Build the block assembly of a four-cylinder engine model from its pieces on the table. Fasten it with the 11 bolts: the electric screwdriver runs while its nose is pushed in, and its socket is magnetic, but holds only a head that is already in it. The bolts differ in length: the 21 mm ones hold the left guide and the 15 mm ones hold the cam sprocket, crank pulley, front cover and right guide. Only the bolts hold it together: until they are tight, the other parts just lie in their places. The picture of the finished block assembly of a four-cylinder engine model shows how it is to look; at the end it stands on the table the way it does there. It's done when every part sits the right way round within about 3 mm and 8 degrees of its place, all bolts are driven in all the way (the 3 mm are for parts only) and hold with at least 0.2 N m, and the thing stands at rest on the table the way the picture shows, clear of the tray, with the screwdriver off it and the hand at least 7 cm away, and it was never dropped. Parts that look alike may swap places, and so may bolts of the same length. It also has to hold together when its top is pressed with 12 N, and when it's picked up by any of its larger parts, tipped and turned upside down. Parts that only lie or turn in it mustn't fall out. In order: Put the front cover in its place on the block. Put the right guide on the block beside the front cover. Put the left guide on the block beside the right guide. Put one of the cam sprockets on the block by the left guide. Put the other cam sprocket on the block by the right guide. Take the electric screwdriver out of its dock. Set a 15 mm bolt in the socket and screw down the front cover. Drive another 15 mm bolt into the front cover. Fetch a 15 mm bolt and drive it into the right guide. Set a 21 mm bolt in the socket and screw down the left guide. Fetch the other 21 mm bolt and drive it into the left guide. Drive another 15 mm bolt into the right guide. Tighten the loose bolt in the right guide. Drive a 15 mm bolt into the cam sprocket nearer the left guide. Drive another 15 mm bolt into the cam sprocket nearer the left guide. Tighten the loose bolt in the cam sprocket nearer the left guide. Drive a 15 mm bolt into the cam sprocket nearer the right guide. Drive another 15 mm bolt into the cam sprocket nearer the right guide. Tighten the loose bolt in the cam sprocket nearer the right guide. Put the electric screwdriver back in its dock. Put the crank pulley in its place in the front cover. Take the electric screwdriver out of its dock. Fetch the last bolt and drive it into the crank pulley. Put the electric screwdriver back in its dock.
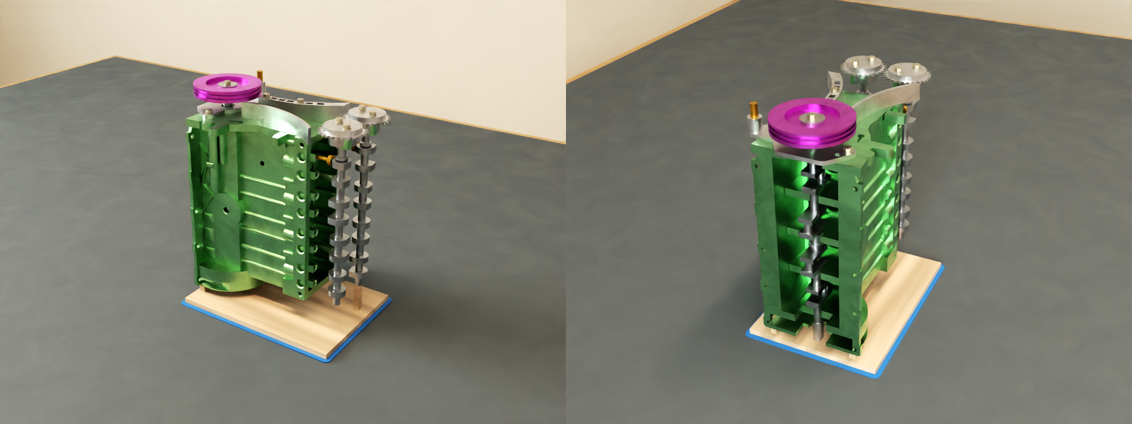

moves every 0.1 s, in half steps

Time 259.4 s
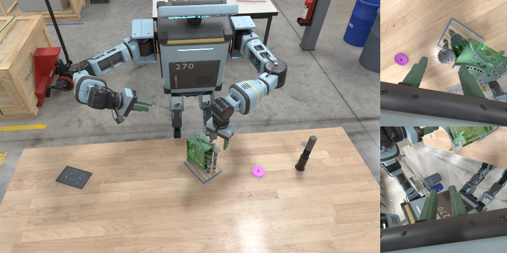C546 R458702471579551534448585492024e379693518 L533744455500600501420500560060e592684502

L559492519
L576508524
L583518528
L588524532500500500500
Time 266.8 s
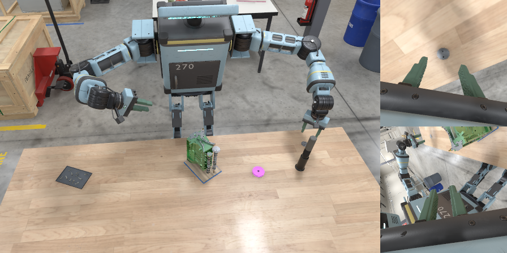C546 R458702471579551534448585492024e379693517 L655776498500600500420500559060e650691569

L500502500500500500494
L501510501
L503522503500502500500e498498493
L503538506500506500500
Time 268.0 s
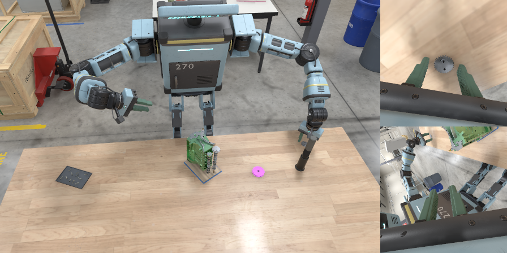C546 R458702471579551534448585492024e379693518 L657799501501600500424500565054e648697562

L499510499
hold
L500502500
hold
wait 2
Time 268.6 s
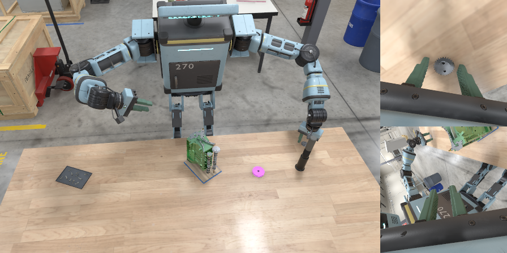C546 R458702471579551534448585492024e379693518 L657799500501600500424501565054e648698562

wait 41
L500500500500500500460
L500500500500500500460
L500500500500502500460
L500500500500502500462
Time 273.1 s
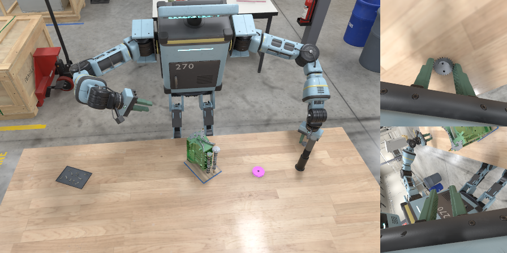C546 R458702471579551534448585492024e379693518 L657799500501600500424501565038e648698562

hold
hold
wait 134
R504500501497498497529 L500496500
R513502501490496496500 L500488500
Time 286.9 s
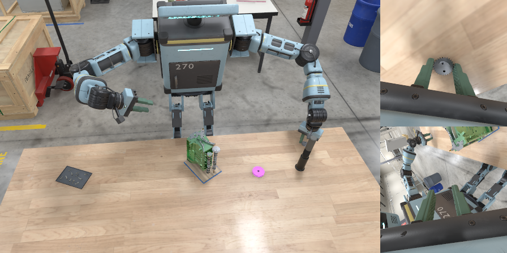C546 R459702471579551534449586490039e379693518 L657799500501600500424500565037e648698562

R527506503476494491500 L496476499500498503500
R543508507460492485500 L490464499499498504500
R554510509448488479500 L474454498496498510500
R564510510438486476500 L452448493495498517500
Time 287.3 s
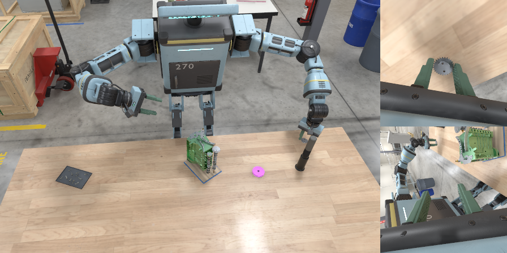C546 R469704473583550524461583460053e378696519 L653791500495600498423498564037e649695566

R570510510434486474500 L434446488494496524500
R570506510430484473500 L419448485494496530500
R568504509430484473500 L412452484494496533500
R568508509432486473500 L410454482493494534500
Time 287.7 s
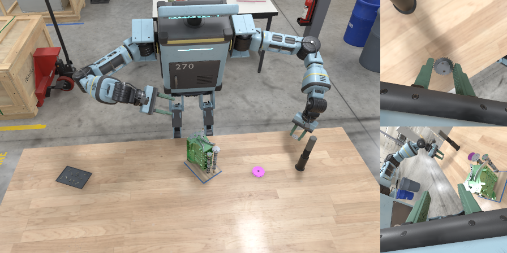C546 R484705475590541510483556419053e379702519 L635779497474596493423484562037e650693570

R570508510432486473500 L407452482493494534500
R571506511431484472500e521544492 L407452485496494534500
R566506512434484474500 L409450487498496534500e500492497
R557506512442488477500 L409450484498496534500
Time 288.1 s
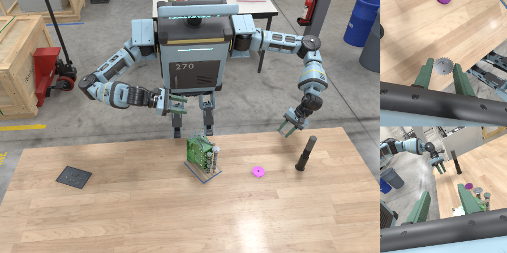C546 R499707477597526504501511401053e384712518 L615769493451586488427467560037e650692571

R546502510457490482500 L409450484500494535500
R530506509470494488500 L409452487503494535500
R517500505481496494500 L409448487503496535500
L407448485503496535500
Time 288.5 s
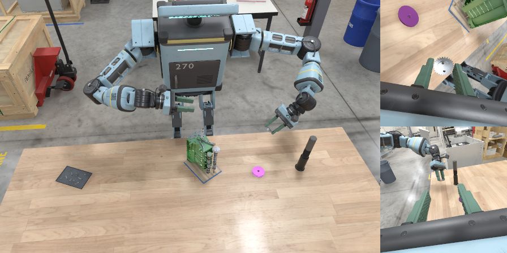C546 R504707479598519503505491401053e388718517 L595758490431571487436448557037e650692568

L410450485506496535500
R500502500 L412450486507496534500e495502473
L410450488508496535500
L410450491510496534500
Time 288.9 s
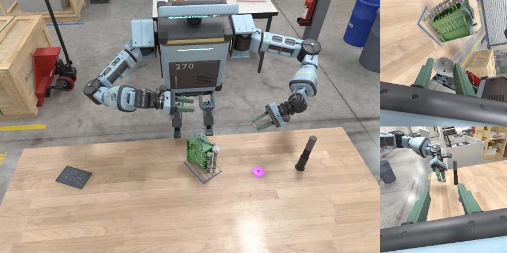C546 R504708479598519503505492400053e388719517 L578748487417555488448433552037e649693563

L409452492513496533500
L412450489513498533500
L415450489513498533500
L415446486514498532500e484512458
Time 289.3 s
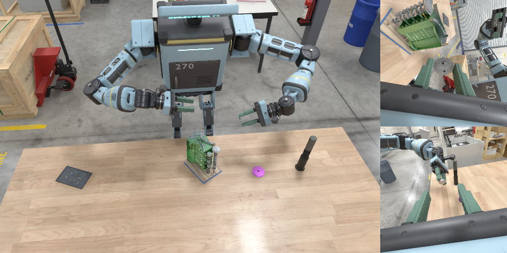C546 R504707479598519503505492400053e388719517 L557736485405531491468415543037e646696555

L415446486515500531500
L413446488517500532500
L416448488517500532500
L419446488518500530500
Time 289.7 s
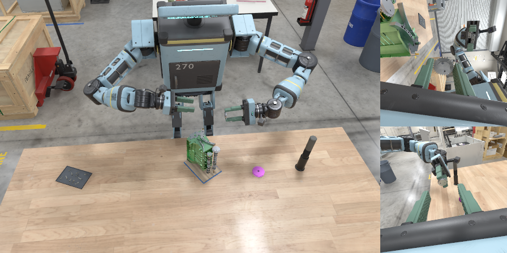C546 R504707479598519503505492400053e388719517 L538724482401509494490406531037e641701545

L419446488521502530500
L417446489522504529500e461526448
L423450489521504527500
L432454491518502525500
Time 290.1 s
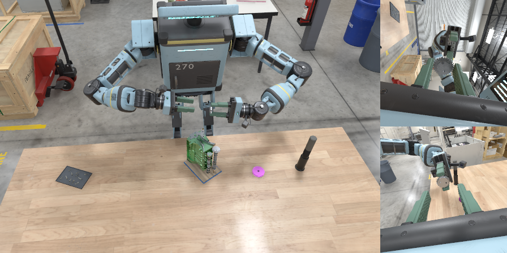C546 R504708479598519504505492400053e388719516 L521713479401489497510402516037e633707534

L446466494515502519500
L463476496510502512500
L480488498505500507500
L493496499
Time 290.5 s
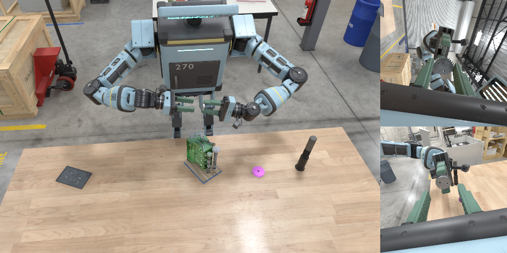C546 R504707479598519504505492400053e388719516 L514709479402481497519402509037e628711529

hold
hold
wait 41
R503500500
R510500501
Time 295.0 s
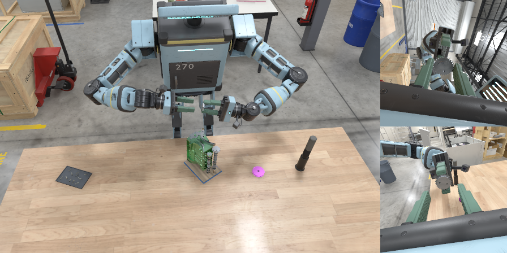C546 R505707479598519504505492400053e388719516 L514709479402481496519402510037e627711529

R521502501
R534502502
R540504501497500500500
R538506503
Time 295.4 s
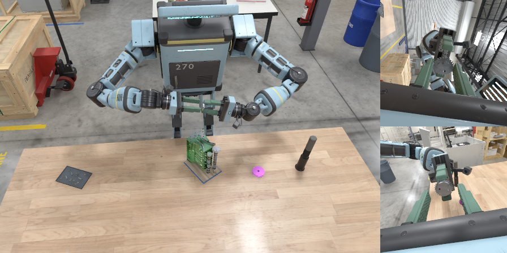C546 R512708479598519503505491401053e393719513 L514709479402481496519402510037e627711529

R530504500
R518502501
R510502501
hold
